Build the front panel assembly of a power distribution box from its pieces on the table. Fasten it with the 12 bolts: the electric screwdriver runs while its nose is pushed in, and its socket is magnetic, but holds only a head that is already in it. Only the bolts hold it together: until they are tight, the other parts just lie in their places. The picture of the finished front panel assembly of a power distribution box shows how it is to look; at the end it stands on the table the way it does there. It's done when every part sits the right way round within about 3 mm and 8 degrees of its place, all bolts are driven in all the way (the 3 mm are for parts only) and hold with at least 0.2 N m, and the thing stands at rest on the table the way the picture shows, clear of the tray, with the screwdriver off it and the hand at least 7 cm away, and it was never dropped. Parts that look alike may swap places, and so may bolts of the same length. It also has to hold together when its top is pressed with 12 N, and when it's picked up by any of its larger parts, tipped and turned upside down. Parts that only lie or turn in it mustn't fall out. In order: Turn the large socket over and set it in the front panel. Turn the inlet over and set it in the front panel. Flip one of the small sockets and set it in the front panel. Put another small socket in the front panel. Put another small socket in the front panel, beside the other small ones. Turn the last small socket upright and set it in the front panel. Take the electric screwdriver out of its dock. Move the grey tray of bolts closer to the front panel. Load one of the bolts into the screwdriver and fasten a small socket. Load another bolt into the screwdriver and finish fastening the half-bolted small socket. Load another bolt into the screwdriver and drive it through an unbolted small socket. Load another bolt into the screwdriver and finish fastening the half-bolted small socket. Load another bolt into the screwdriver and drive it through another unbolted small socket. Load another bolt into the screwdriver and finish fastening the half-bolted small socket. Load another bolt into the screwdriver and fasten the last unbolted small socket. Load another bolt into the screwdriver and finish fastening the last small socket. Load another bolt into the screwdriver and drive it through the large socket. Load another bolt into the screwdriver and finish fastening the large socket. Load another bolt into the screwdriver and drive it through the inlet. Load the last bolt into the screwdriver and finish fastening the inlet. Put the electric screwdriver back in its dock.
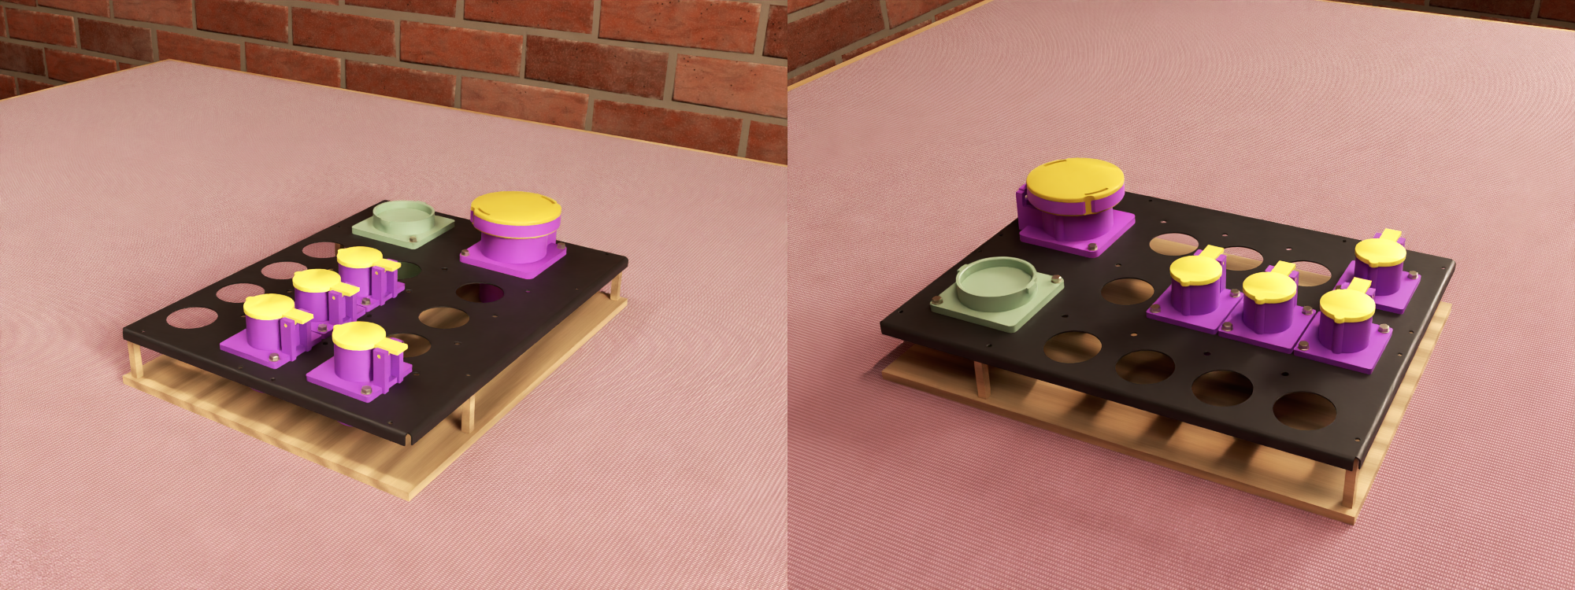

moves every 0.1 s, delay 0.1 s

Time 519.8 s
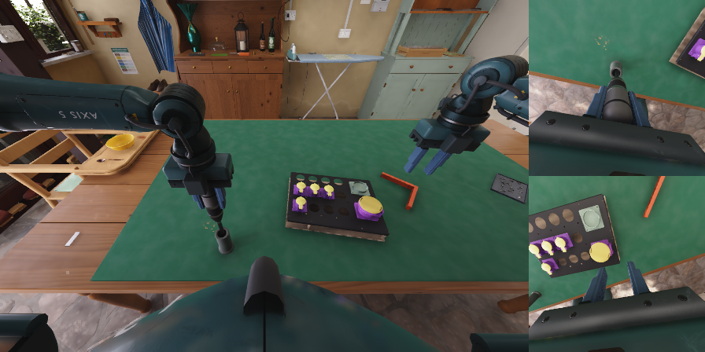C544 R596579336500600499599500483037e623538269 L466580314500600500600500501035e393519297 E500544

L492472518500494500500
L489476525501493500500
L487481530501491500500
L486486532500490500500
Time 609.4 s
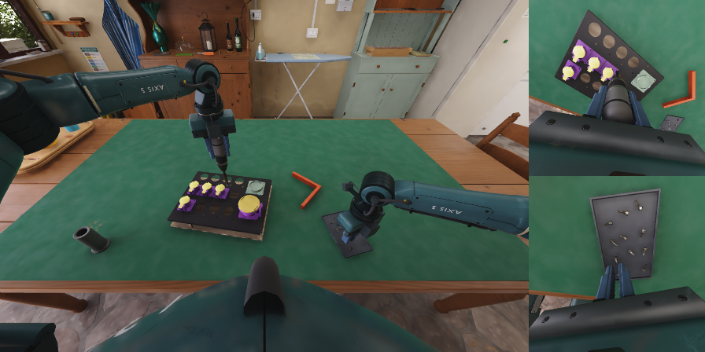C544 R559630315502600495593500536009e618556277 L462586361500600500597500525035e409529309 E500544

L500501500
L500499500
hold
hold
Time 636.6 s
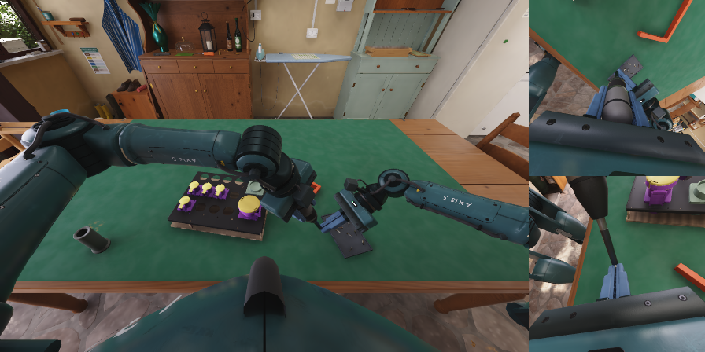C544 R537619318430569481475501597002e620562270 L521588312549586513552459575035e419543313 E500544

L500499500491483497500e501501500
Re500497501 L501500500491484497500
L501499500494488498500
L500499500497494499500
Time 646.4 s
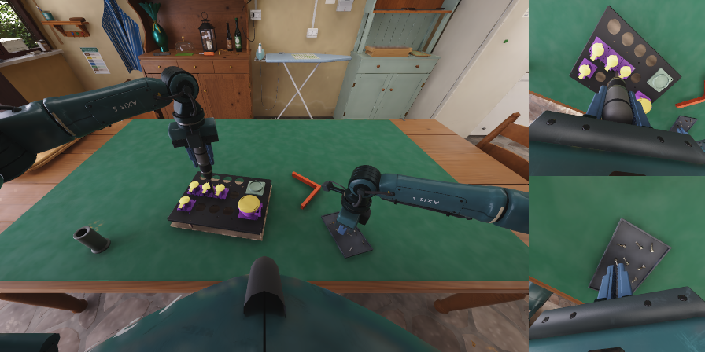C544 R558631324505600497557500582005e614557282 L452587353500600500597500526035e396537303 E500544

hold
hold
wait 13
R500502499
R500504499
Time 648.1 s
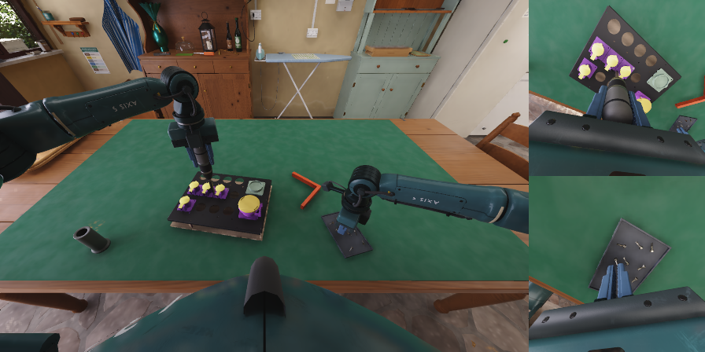C544 R558632323505600497557500582005e614557282 L452587353500600500597500526035e396537303 E500544

R500504500
R500503500
R500503500
R499503500
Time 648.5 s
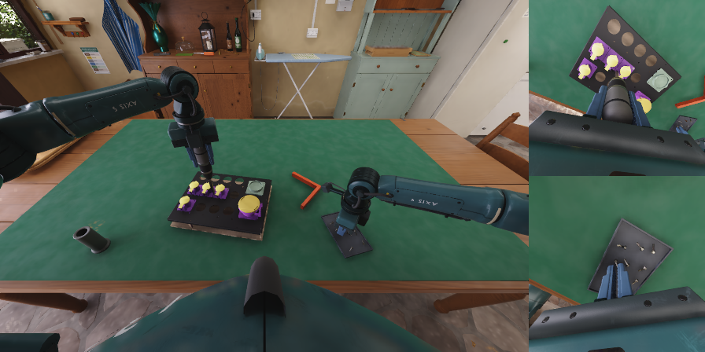C544 R558633323505600497557500582005e614558282 L452587353500600500597500526035e396537303 E500544

R499503500
R500503500
R500500500
hold
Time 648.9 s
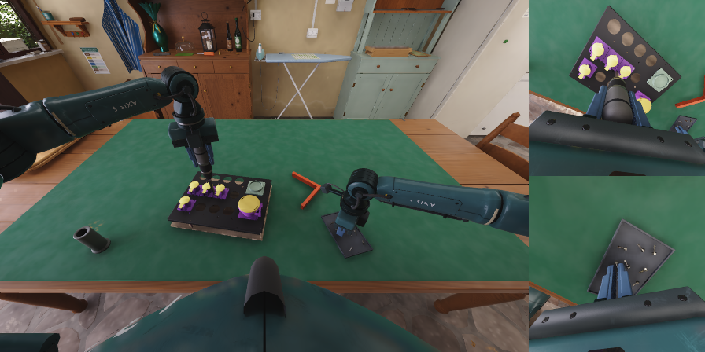C544 R558634323505600497557500582005e613558282 L452587353500600500597500526035e396537303 E500544

hold
hold
hold
hold
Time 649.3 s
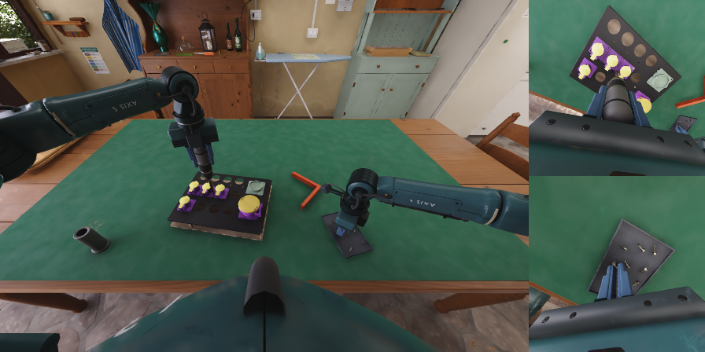C544 R558634324505600497557500582005e613558282 L452587353500600500597500526035e396537303 E500544

R500500500500500500494
hold
hold
R501500499
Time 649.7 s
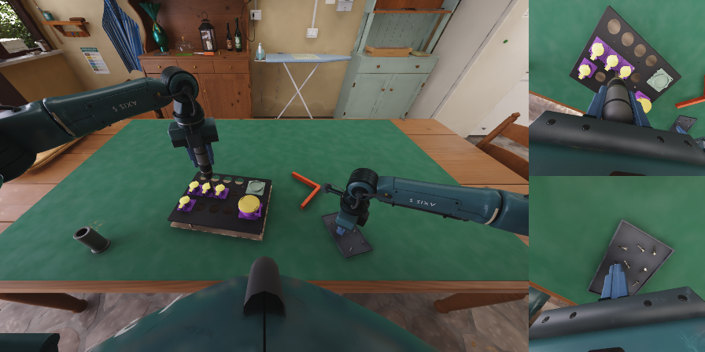C544 R558634324505600497557500582000e613558283 L452587353500600500597500526035e396537303 E500544

hold
hold
hold
hold
hold
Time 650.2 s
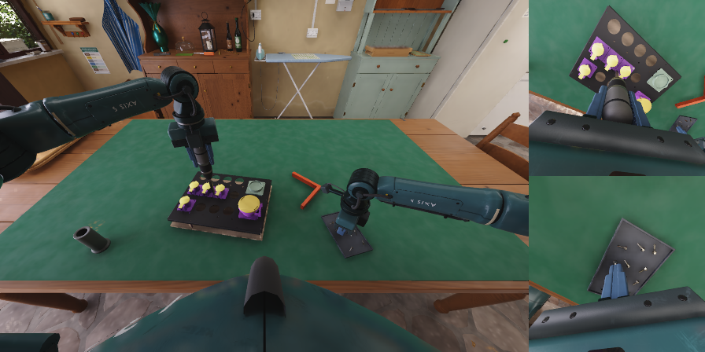C544 R558634323505600497557500582000e613558282 L452587353500600500597500526035e396537303 E500544

hold
hold
R500500500500500500514
R500500500500500500508
hold
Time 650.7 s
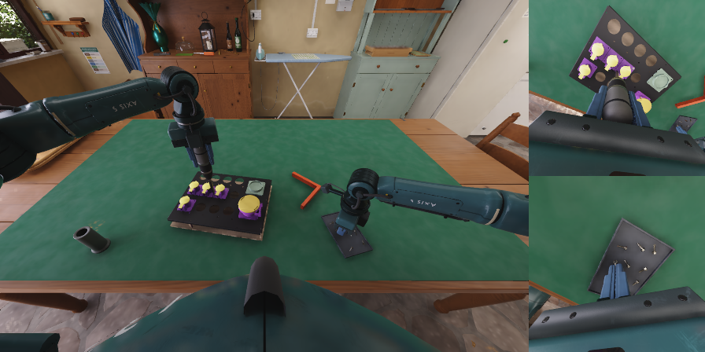C544 R558634323505600497557500582007e613558282 L452587353500600500597500526035e396537303 E500544

hold
hold
R500499500
R500497500
R500495500
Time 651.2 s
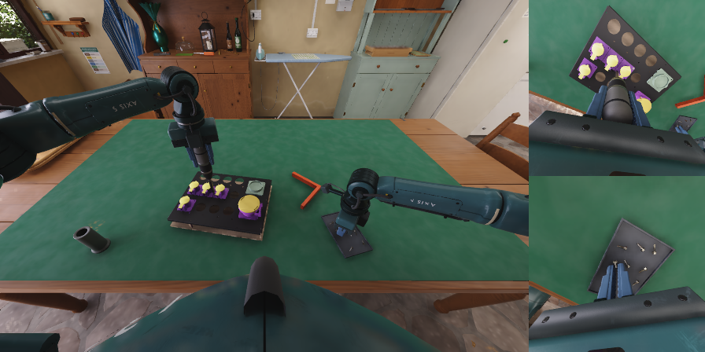C544 R558633323505600497557500582006e613558282 L452587353500600500597500526035e396537303 E500544

R500494499
R500494499
R500495499
R500496500
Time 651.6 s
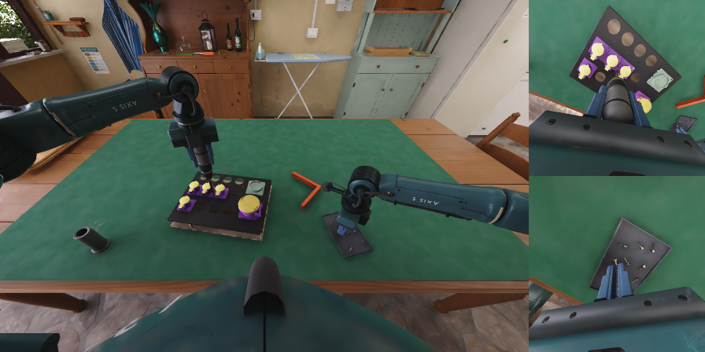C544 R558631323505600497557500582006e614557282 L452587353500600500597500526035e396537303 E500544

R500496500
hold
R500499500
hold
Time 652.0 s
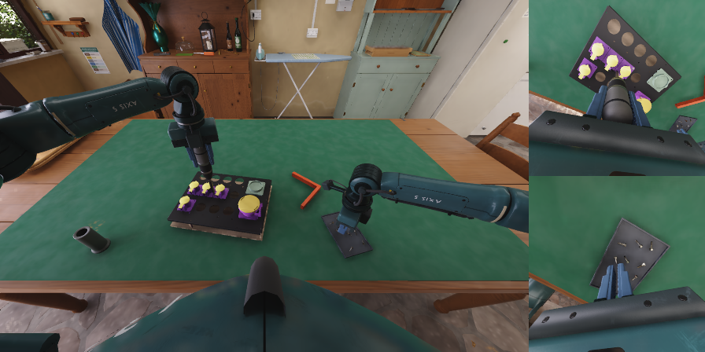C544 R558630323505600497557500582006e614557282 L452587353500600500597500526035e396537303 E500544

hold
hold
hold
hold
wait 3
